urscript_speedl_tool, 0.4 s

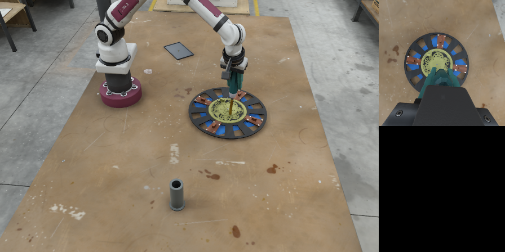R 164 649 897, 15 94 30, 89 1 -46, 28. Camera 1563, 0 69 72, 100 0 0

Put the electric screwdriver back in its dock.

speedl(in_tool([-0.014, 0.004, -0.003, 0.04, 0.11, 0.00]), a=5)
rq_move(254)
